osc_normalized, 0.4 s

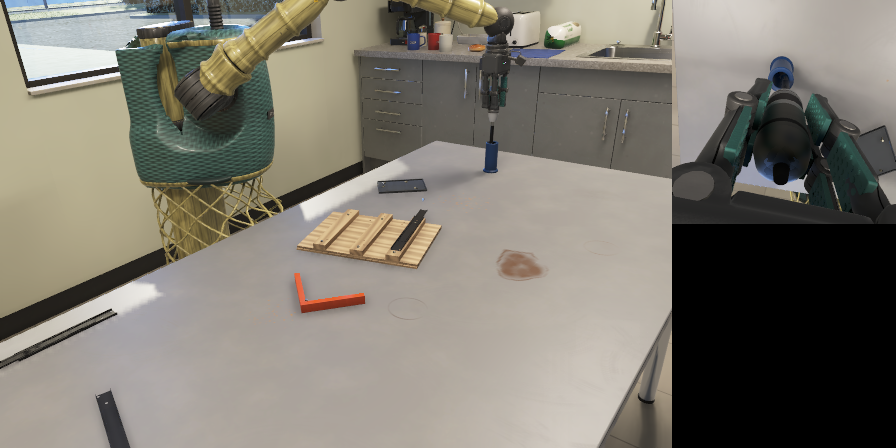R 932 11 989, 0 0 -100, -55 -84 0, 33. Base. Camera 830 -1718 1374, -22 88 -42, 98 21 -6

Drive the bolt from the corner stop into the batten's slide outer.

[-0.125, -0.300, 0.201, 0.001, 0.001, -0.573, 0.58, 0.000, 0.000, 0.000]
